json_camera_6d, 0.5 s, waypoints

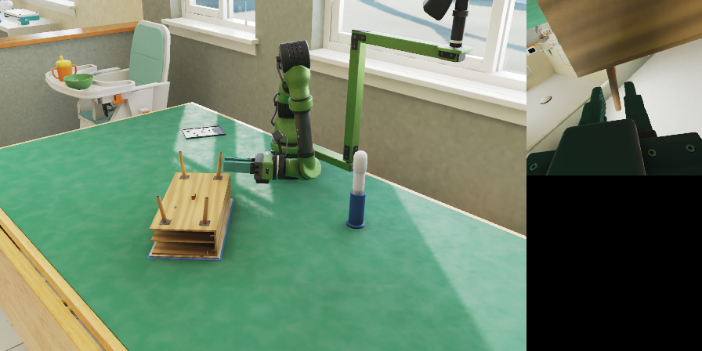R -96 -31 1482, -100 -5 1, -2 30 -95, 26. Camera 717, 0 -91 -42
{"arm": {"position": [-0.096, -0.031, 1.482], "rotation": [-0.050, 0.951, 0.305, -0.021, 0.304, -0.952], "gripper": 0.026}}

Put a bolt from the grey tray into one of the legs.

{"arm": {"position": [-0.041, -0.084, 1.425], "rotation": [0.015, 0.994, 0.108, -0.043, 0.109, -0.993], "gripper": 0.011}}
